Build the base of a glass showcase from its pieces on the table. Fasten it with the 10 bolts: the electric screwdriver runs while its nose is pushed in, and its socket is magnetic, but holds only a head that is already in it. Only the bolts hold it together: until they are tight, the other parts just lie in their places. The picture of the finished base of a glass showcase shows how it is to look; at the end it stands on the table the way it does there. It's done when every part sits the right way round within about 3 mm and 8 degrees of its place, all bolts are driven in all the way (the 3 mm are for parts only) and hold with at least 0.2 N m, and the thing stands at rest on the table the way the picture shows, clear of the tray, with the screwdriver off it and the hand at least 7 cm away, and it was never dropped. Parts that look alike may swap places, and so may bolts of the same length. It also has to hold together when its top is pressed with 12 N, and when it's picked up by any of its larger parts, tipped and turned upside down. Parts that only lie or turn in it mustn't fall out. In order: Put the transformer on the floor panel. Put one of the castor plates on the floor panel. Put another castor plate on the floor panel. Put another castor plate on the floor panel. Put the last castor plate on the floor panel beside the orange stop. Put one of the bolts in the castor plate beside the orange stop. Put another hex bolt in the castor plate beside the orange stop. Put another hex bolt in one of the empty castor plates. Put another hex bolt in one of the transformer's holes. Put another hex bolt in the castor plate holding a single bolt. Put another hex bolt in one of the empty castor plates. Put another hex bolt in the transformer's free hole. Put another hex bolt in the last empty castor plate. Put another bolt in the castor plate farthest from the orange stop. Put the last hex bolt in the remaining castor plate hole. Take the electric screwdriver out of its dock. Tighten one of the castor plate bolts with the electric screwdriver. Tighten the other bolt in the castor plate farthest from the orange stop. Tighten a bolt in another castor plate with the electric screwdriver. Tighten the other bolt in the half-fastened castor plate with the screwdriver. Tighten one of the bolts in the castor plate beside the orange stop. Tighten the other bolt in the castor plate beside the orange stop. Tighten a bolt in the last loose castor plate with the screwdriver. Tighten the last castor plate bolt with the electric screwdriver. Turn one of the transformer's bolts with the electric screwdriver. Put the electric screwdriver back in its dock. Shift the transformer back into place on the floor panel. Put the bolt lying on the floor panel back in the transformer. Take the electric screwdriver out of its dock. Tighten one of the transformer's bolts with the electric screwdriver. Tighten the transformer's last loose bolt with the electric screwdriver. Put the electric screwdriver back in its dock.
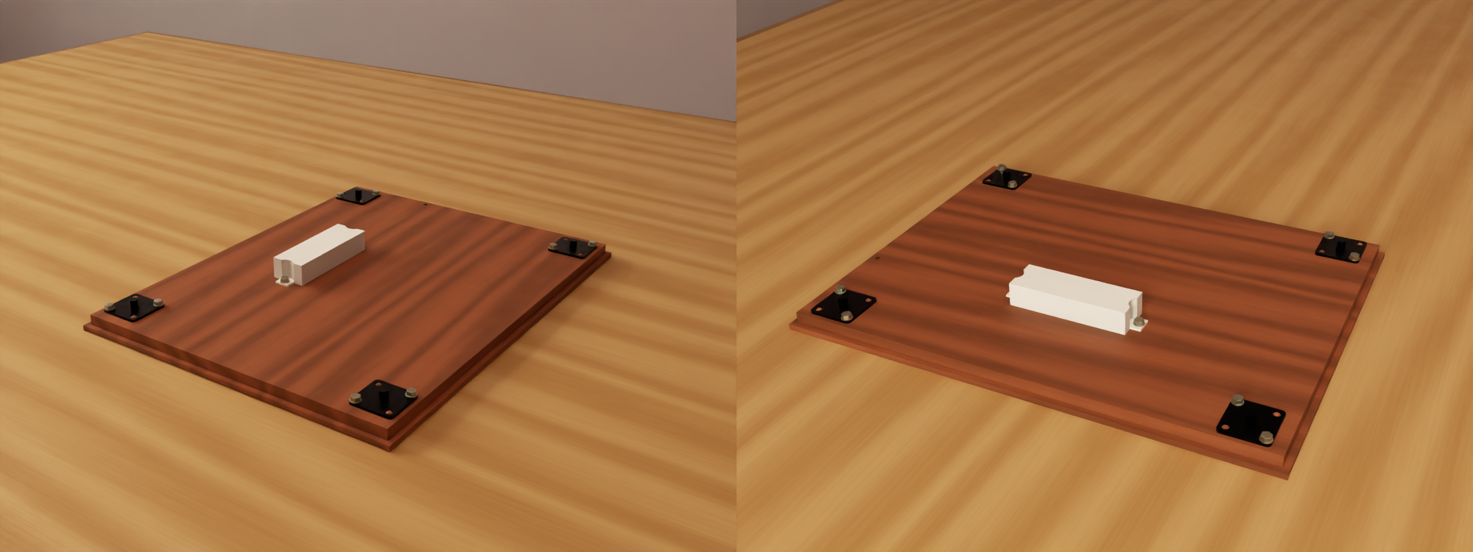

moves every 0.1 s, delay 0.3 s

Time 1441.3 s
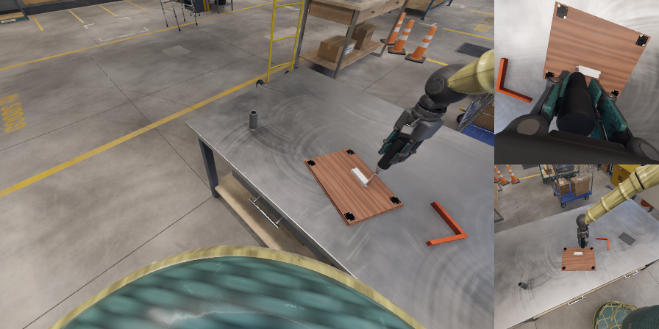C550 R617617359499600499467500595034e630478272

hold
hold
hold
hold
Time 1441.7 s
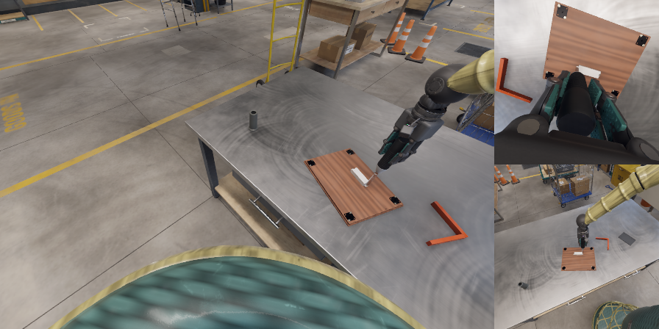C550 R617617359499600499467500595034e630478272

hold
hold
hold
hold
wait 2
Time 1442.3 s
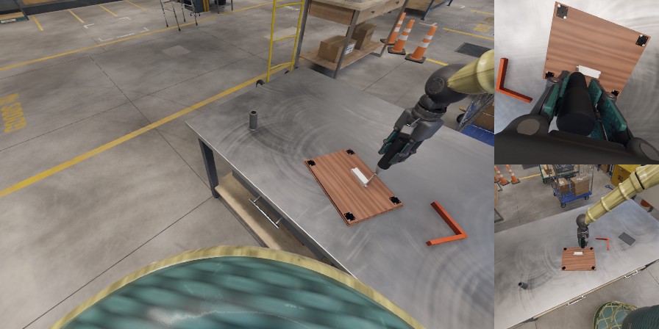C550 R617617359499600499467500595034e630478272

hold
hold
hold
hold
